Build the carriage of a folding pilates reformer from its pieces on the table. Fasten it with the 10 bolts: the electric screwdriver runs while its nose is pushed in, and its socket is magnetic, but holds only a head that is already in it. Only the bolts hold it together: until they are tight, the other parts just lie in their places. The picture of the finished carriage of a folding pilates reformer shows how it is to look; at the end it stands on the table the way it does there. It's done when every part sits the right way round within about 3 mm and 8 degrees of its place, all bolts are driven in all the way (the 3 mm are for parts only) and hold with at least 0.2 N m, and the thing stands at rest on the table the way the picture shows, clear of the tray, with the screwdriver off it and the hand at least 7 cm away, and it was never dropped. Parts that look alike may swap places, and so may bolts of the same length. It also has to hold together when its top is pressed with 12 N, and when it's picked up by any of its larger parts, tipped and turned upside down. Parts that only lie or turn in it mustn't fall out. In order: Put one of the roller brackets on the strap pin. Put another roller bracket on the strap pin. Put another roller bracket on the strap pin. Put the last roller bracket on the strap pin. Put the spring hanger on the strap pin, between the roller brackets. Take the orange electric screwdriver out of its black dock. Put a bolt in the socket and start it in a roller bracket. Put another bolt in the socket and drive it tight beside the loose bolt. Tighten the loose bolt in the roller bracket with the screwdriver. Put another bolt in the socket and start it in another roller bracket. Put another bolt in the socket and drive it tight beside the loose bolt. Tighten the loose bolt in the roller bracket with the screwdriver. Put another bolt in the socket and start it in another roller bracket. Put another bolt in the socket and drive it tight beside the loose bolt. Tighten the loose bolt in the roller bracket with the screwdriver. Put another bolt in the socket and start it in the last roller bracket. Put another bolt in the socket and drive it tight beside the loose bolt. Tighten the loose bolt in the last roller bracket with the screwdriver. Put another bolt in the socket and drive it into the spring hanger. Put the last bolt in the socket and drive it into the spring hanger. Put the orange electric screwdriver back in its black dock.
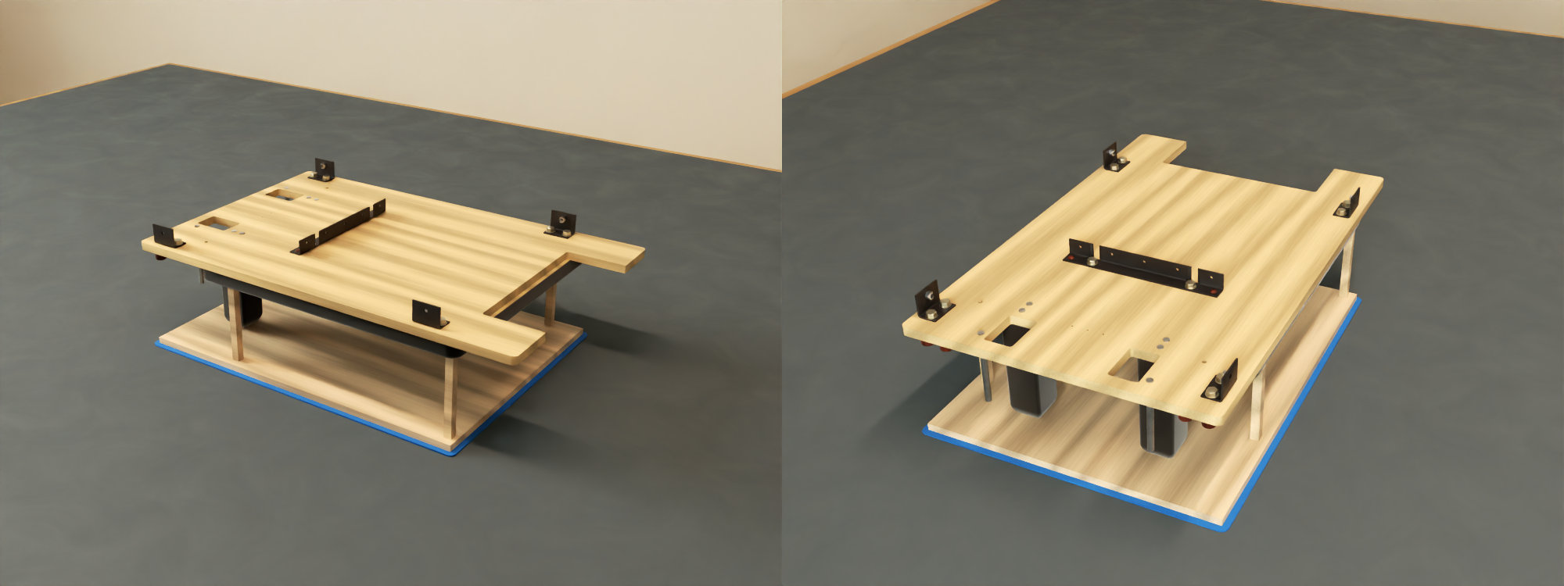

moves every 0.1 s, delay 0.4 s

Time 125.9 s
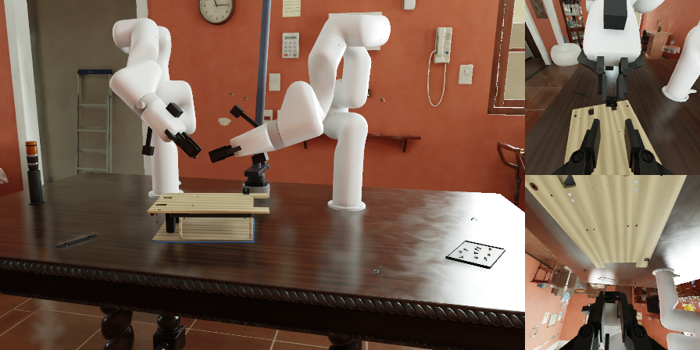C511 R453544546573566483520503598019e400461652 L468548542409534522523500597032e569460597

hold
hold
hold
hold
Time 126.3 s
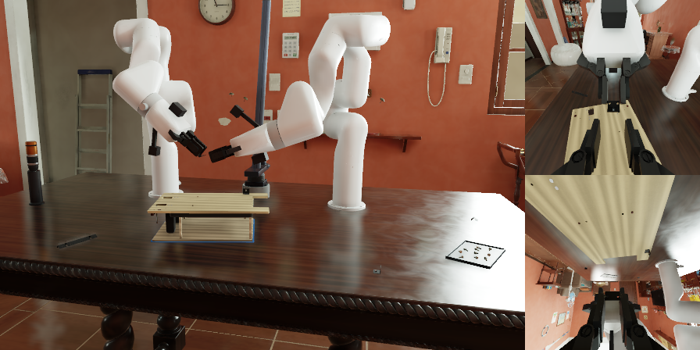C511 R455543546575564483522500597019e401460652 L468548542409534522523500597032e569460597

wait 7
L497501501500501501500
L492504502501501501500
L487506504501502501500
L486506505501502502500
L488506503
L491504502
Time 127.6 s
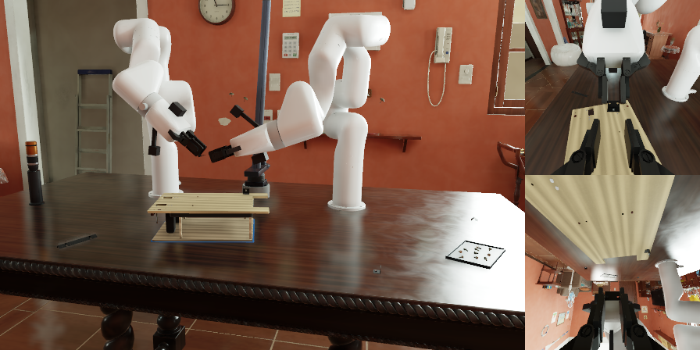C511 R455543546575564483523500597019e401460652 L468548542408534522524500597032e567460596

L493501502
hold
hold
hold
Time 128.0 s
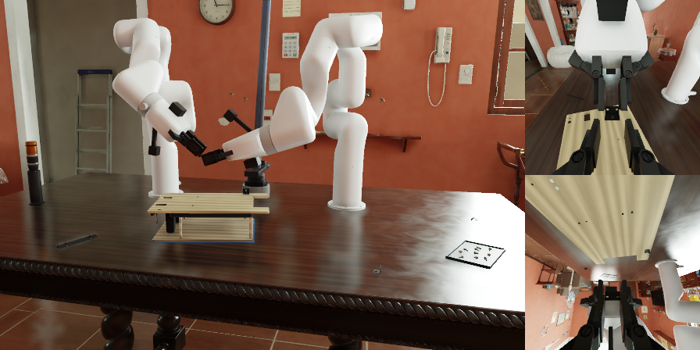C511 R455543546575564483522500597019e401460652 L462551544408532524525499597032e561461594

hold
L500500500500500500492
Re496501500
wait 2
L500500500500500500488
